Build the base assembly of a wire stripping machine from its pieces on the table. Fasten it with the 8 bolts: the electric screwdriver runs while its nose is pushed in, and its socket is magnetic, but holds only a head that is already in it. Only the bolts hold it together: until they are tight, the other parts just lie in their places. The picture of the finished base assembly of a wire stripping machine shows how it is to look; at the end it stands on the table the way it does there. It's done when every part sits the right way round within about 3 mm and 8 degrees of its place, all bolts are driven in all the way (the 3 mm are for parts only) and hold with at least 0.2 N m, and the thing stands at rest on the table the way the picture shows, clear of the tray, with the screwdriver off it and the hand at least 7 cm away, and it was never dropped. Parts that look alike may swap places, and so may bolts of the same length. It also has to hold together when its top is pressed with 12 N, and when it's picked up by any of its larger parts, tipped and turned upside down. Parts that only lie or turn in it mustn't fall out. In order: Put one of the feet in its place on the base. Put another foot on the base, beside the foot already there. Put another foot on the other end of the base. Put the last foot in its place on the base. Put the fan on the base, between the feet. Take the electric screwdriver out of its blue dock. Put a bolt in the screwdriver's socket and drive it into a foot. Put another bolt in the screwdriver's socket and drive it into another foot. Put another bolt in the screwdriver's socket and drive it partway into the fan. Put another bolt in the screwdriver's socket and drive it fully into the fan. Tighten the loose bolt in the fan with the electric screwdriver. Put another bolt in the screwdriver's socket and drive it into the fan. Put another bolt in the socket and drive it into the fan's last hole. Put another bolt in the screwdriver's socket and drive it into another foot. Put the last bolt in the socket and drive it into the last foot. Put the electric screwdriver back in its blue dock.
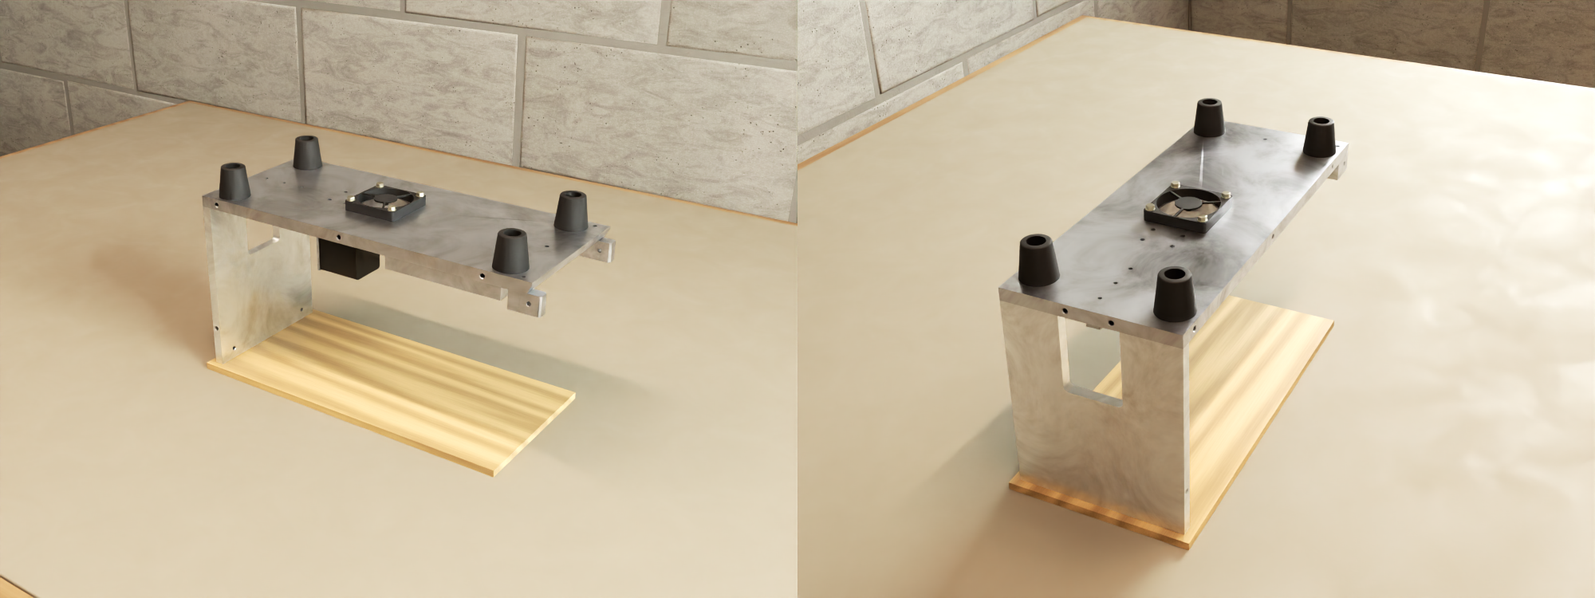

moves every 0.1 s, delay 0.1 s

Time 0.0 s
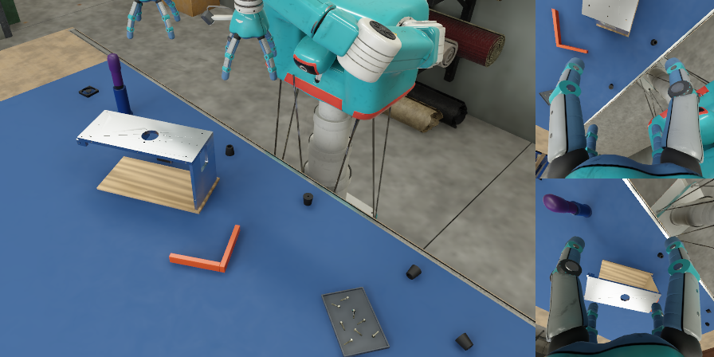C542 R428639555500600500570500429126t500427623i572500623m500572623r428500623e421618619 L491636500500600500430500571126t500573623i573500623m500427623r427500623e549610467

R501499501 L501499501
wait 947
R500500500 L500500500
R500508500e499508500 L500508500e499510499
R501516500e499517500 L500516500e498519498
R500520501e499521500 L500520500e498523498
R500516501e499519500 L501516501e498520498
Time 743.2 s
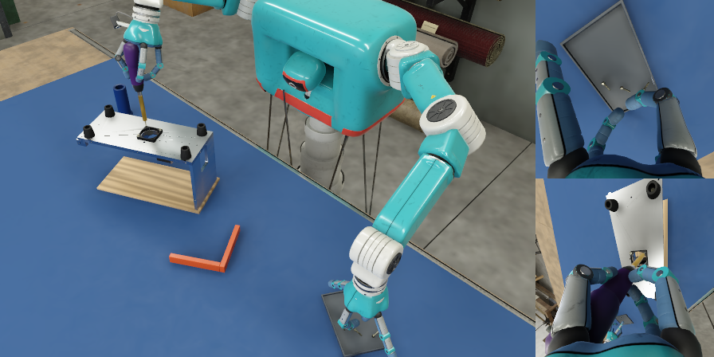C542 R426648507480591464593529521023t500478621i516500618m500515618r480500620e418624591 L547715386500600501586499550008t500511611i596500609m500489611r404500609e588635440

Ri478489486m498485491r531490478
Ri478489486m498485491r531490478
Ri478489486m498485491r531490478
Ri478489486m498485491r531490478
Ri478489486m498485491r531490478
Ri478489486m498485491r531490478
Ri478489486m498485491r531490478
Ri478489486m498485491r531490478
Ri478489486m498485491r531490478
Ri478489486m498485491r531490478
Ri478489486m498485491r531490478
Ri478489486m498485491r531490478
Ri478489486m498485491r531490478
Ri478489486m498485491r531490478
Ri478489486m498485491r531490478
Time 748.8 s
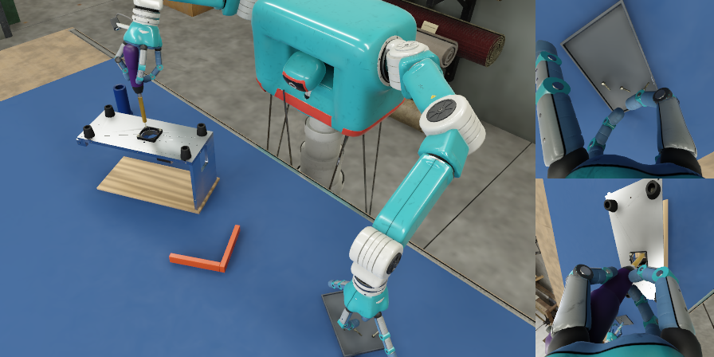C542 R425649507479591464593529521023t500478621i516500618m500515618r480500620e417625592 L547715386500600501586499550008t500511611i596500609m500489611r404500609e588635440

Ri478489486m498485491r531490478
R501498502i478489486m498485491r531490478
Ri478489486m498485491r531490478
R501499501i478489486m498485491r531490478
R501500500i478489486m498485491r531490478
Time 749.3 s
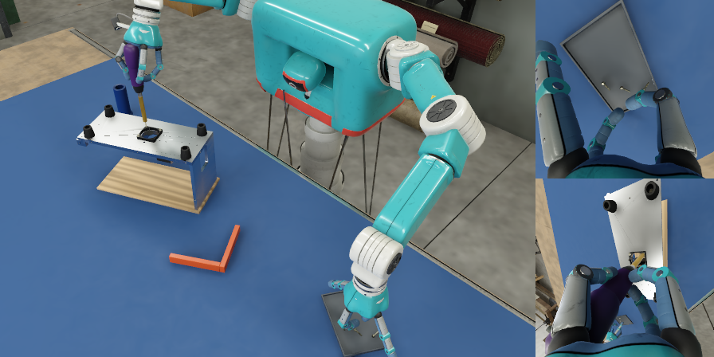C542 R425649507480591464593529521023t500478621i516500618m500515618r480500620e417625592 L547715386500600501586499550008t500511611i596500609m500489611r404500609e588635440

R501501500i478489486m498485491r531490478
R501502500i478489486m498485491r531490478
R501503500i478489486m498485491r531490478
R501498501i478489486m498485491r531490478
Ri478489487m498485491r531490478
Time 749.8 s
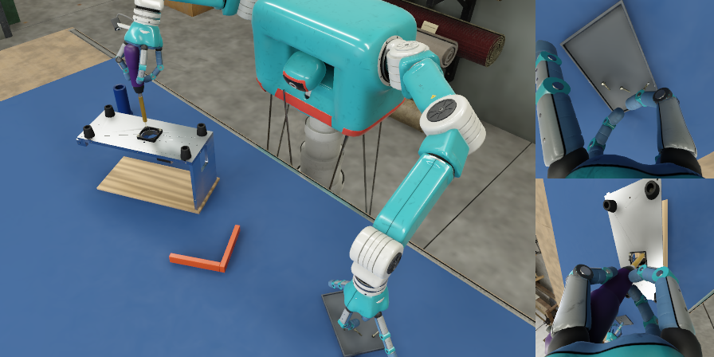C542 R426650507479591464593529520023t500478621i516500618m500515618r480500620e417625592 L547715386500600501586499550008t500511611i596500609m500489611r404500609e588635440

Ri478489486m498485491r531490477
Ri478489486m498485491r531490477
Ri478489486m498485491r531490478
Ri478489486m498485491r531490478
Ri478489486m498485491r531490478
Ri478489486m498485491r531490477
R500498500i478489486m498485491r531490477
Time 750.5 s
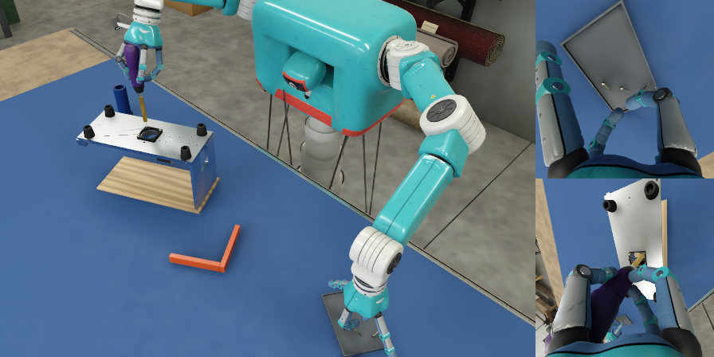C542 R426649507479591464593529521023t500478621i516500618m500515618r480500620e417625592 L547715386500600501586499550008t500511611i596500609m500489611r404500609e588635440

R500496500i478489486m498485491r531490477
R501495500i478489486m498485491r531490478
R501494500i478489486m498485491r531490478
R501494501i478489486m498485491r531490478
Ri478489486m498485491r531490477
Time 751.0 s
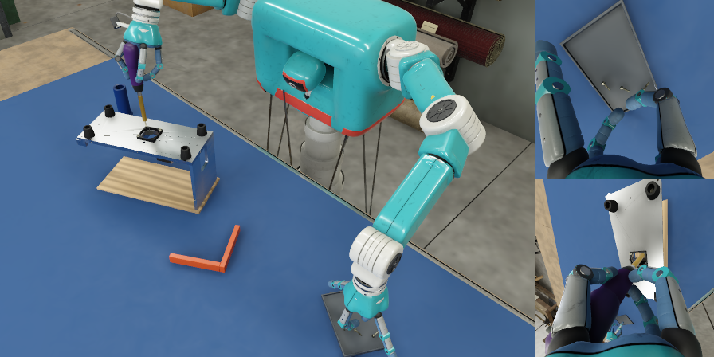C542 R425648507480591464593529521023t500478621i516500618m500515618r480500620e418624592 L547715386500600501586499550008t500511611i596500609m500489611r404500609e588635440

Ri478489486m498485491r531490477
Ri478489486m498485491r531490477
Ri478489486m498485491r531490478
Ri478489486m498485491r531490478
Ri478489486m498485491r531490477
Ri478489486m498485491r531490477
Ri478489486m498485491r531490477
Ri478489486m498485491r531490477
Ri478489486m498485491r531490477
Ri478489486m498485491r531490477
Ri478489486m498485491r531490477
Ri478489486m498485491r531490477
Ri478489486m498485491r531490477
Ri478489486m498485491r531490477
Ri478489486m498485491r531490477
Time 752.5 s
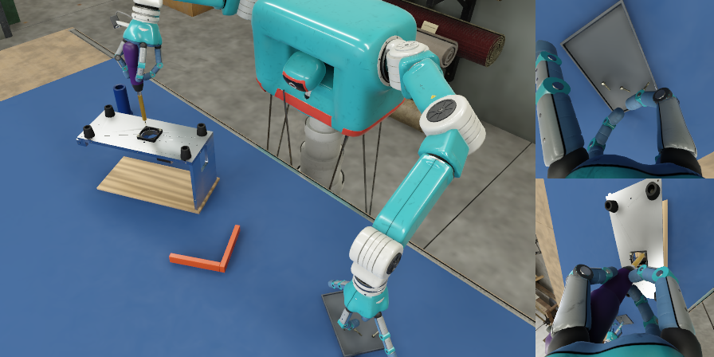C542 R425648507480591464593529521023t500478621i516500618m500515618r480500620e418624592 L547715386500600501586499550008t500511611i596500609m500489611r404500609e588635440

Ri478489486m498485491r531490477
Ri478489486m498485491r531490477
Ri478489486m498485491r531490477
Ri478489486m498485491r531490477
Ri478489486m498485491r531490477
Ri478489486m498485491r531490477
Ri478489486m498485491r531490477
Ri478489486m498485491r531490477
Ri478489486m498485491r531490477
Ri478489486m498485491r531490477
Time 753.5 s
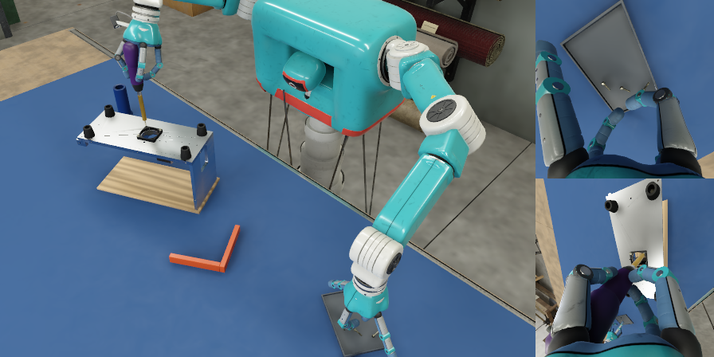C542 R425648507480591464593529521023t500478621i516500618m500515618r480500620e418624592 L547715386500600501586499550008t500511611i596500609m500489611r404500609e588635440

Ri478489486m498485491r531490477
Ri478489486m498485491r531490477
Ri478489486m498485491r531490477
Ri478489486m498485491r531490477
Ri478489486m498485491r531490477
Ri478489486m498485491r531490477
Ri478489486m498485491r531490477
Ri478489486m498485491r531490477
Ri478489486m498485491r531490477
Ri478489486m498485491r531490477
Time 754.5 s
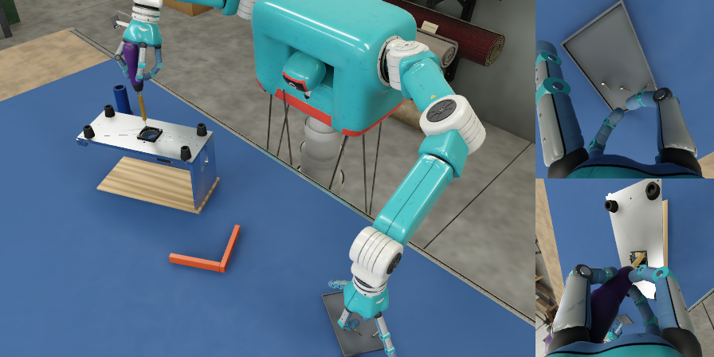C542 R425648507480591464593529521023t500478621i516500618m500515618r480500620e418624592 L547715386500600501586499550008t500511611i596500609m500489611r404500609e588635440

Ri478489486m498485491r531490477
Ri478489486m498485491r531490477
Ri478489486m498485491r531490477
Ri478489486m498485491r531490477
Ri478489486m498485491r531490477
Ri478489486m498485491r531490477
Ri478489486m498485491r531490477
Ri478489486m498485491r531490477
Ri478489486m498485491r531490477
Ri478489486m498485491r531490477
Ri478489486m498485491r531490477
R501498500i478489486m498485491r531490477
R502498500i478489486m498485491r531490477
R502499500i478489486m498485491r531490477
R502499500i478489486m498485491r531490477
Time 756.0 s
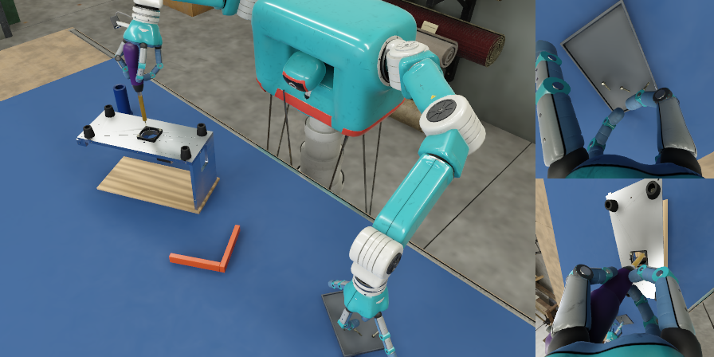C542 R426648507479591464593529521023t500478621i516500618m500515618r480500620e418624591 L547715386500600501586499550008t500511611i596500609m500489611r404500609e588635440

R501500500i478489486m498485491r531490477
R501500501i478489486m498485491r531490477
Ri478489486m498485491r531490477
R501499502i478489486m498485491r531490477
Ri478489486m498485491r531490477
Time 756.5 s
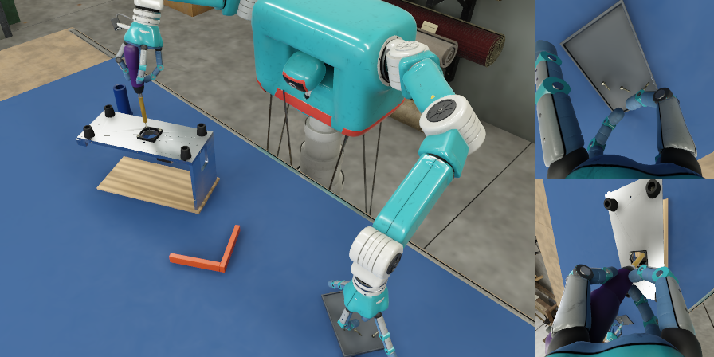C542 R426649507479591464593529521023t500478621i516500618m500515618r480500620e418624592 L547715386500600501586499550008t500511611i596500609m500489611r404500609e588635440

R500498502i479489486m498485491r531490477
R500498502i479489486m498485491r531490477
Ri479489486m498485491r531490477
R501499502i478489486m498485491r531490477
R500499503i478489486m498485491r531490477
